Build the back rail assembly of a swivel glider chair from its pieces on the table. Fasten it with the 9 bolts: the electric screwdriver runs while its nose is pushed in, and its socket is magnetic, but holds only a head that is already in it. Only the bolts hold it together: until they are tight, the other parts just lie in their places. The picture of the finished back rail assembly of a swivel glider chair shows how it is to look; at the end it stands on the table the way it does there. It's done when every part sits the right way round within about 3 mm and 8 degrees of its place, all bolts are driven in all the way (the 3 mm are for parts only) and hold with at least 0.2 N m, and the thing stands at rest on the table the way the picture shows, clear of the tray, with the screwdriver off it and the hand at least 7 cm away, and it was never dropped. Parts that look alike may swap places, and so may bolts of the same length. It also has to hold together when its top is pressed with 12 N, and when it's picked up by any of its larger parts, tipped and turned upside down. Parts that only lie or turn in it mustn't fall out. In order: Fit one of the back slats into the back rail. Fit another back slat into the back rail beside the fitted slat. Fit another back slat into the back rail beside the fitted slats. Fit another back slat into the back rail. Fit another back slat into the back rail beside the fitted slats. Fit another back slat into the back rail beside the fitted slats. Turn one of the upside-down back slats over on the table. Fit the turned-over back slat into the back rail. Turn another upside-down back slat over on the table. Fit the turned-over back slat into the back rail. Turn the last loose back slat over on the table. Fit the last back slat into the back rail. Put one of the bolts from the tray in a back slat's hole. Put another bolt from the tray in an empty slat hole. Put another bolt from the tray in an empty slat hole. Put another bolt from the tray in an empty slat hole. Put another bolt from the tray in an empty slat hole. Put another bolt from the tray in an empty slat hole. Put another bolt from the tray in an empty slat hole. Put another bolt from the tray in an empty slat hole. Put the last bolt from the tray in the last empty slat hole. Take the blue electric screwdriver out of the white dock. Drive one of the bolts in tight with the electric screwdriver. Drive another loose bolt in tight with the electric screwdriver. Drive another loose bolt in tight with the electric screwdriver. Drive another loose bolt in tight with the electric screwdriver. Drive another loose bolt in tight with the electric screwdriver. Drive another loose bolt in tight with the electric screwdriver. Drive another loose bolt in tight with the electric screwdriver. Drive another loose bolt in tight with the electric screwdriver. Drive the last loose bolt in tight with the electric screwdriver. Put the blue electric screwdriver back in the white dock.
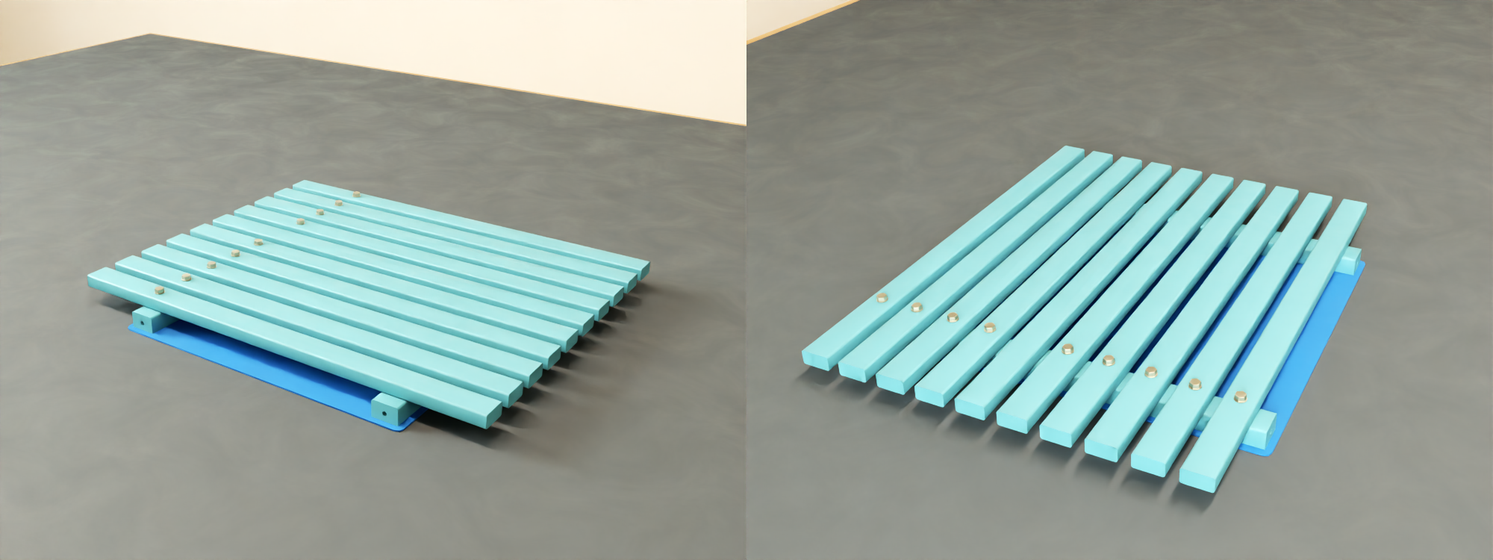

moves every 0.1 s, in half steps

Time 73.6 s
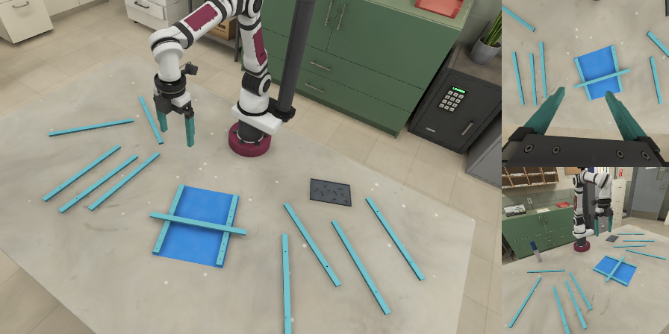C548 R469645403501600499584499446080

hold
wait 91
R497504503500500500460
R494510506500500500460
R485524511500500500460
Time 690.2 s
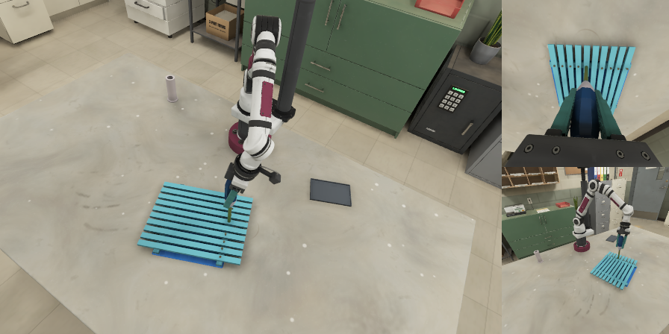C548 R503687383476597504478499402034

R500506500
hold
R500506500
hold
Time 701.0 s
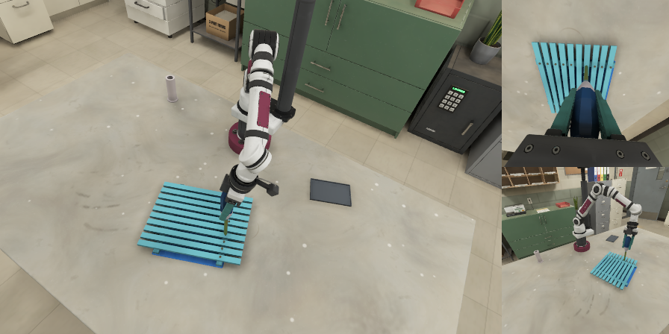C548 R501684372476597503481498402034

R500504500502466499500
R499504498502462499500
R499502498500462500500
R502502499500462500500
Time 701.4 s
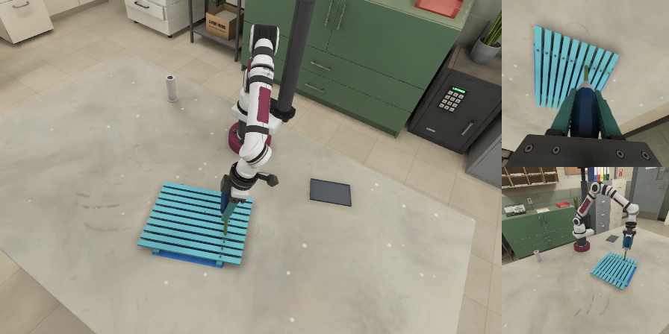C548 R501684371476597496510498400034

R502502499503472501500
R500502500502500499500
R499502503500526500500
R501502504500538500500
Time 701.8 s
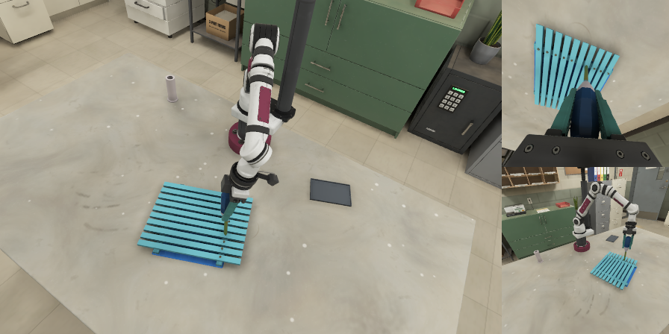C548 R501684371475597497505499400034

R501502502500540500500
R501502502500540500500
R499504503500540500500
R499504504500538500500
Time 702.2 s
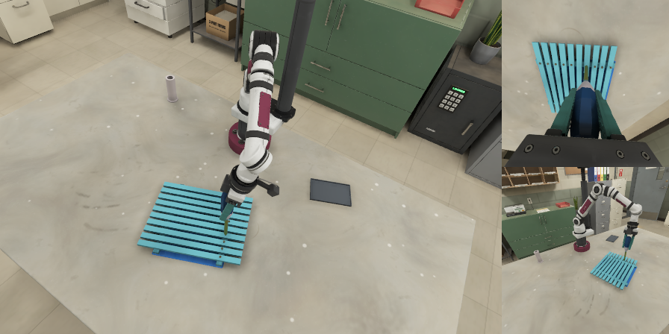C548 R501684372476597505476499403034

R499502504500538500500
R501502504500540500500
R503500501500540500500
R503498501500540500500
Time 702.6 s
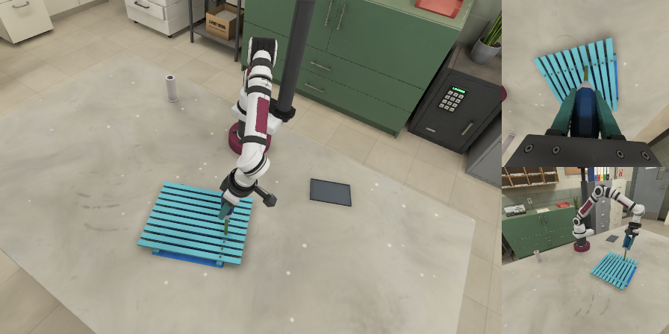C548 R501685372478597512449499414034

R500498500500530500500
R498500501500500500500
R497500499500472500500
R497500499500462500500
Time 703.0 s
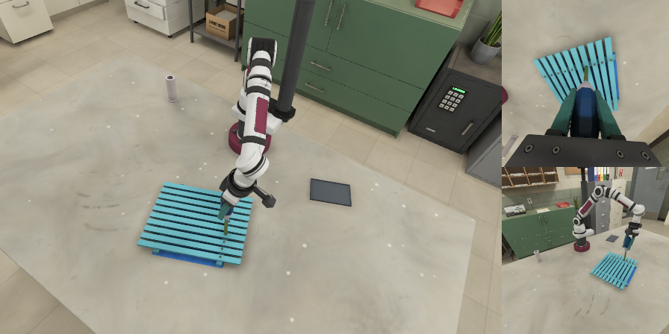C548 R501685372478597510453499412034

R499498498502462499500
R500498500503460501500
R500498500501466502500
R500498500500482500500
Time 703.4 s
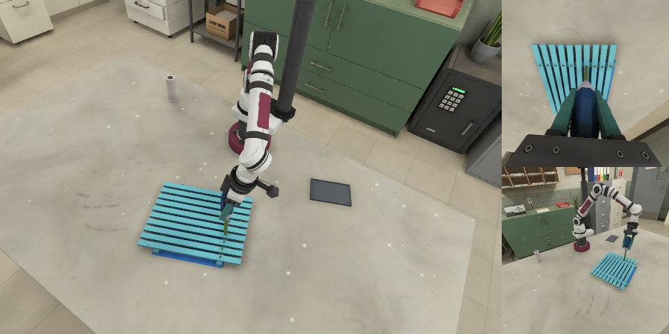C548 R501685372476597504477498403034

R500498500502494499500
hold
hold
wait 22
R502498499
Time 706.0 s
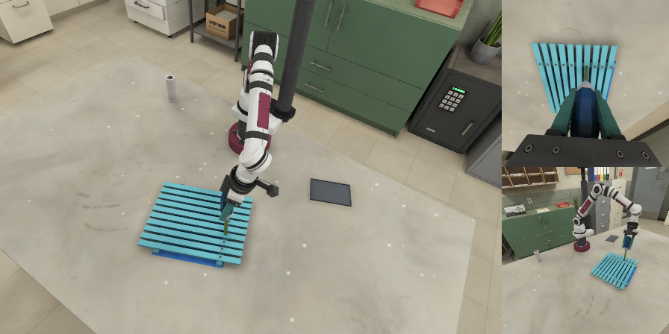C548 R501685372476597504478499402034

hold
R501500497
R501500496
R501500496
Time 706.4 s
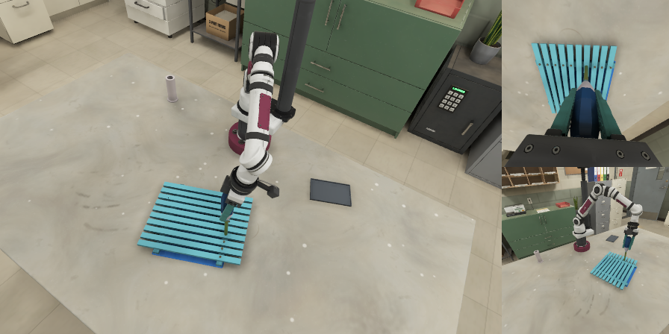C548 R501685371476597505478499402034

R499502498
R501504502
R501506502
R501506502
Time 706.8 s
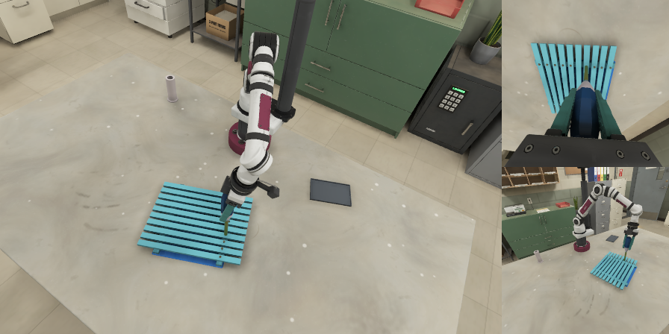C548 R501685371475597504478499402034

R501506502
R501508502
hold
hold
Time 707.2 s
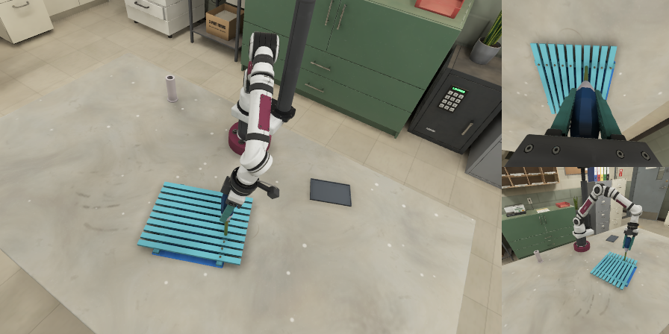C548 R501686371475597504478499402034

hold
R500506500
hold
hold
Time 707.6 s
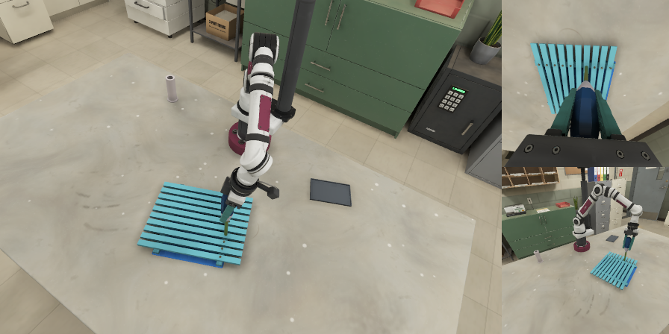C548 R501686371475597505478499402034

hold
hold
hold
hold
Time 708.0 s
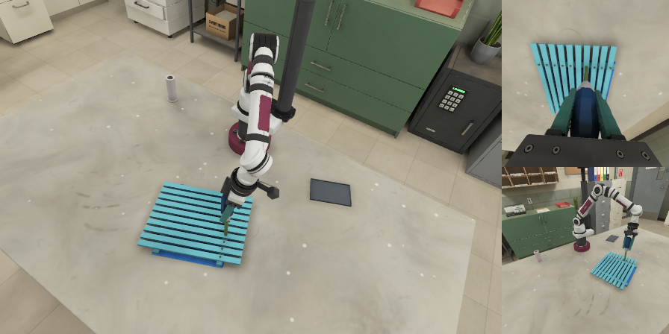C548 R501686371475597505478499402034

hold
hold
hold
hold
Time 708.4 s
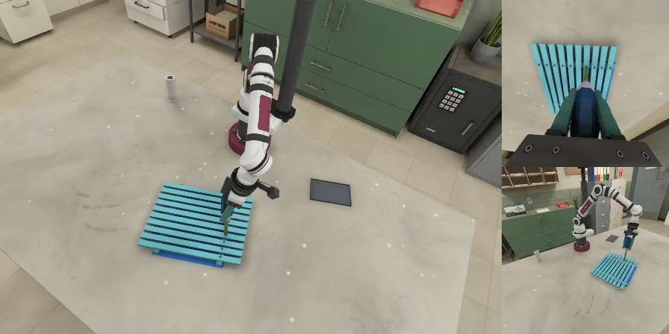C548 R501686371475597505478499402034

hold
hold
hold
hold
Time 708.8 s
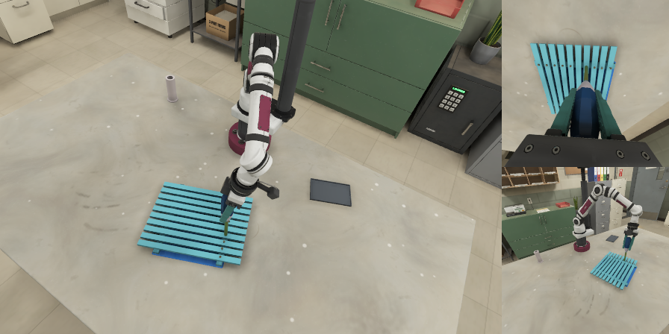C548 R501686371475597505478499402034

hold
hold
hold
hold
